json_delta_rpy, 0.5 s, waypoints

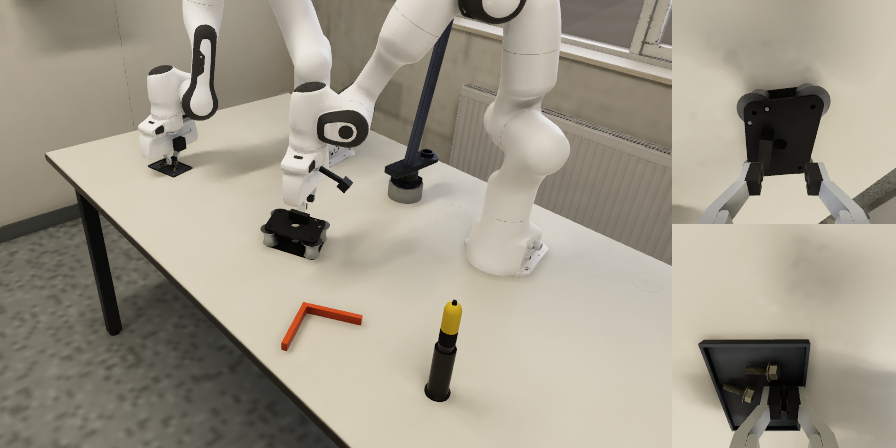R 434 -581 20, -1 1 -100, -97 -24 0, 5. L 393 24 130, 1 0 -100, 88 47 1, 36. Camera 1164 945 818, -58 -62 -53, -74 67 4

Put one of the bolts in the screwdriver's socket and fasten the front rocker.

{"right": {"position": {"x": -0.2, "y": 0.0, "z": 0.2}, "grip": 0.00}, "left": {"position": {"x": 36.6, "y": 176.8, "z": 72.3}, "rotation": {"roll": 0.2, "pitch": 0.6, "yaw": 29.6}, "grip": 0.62}}
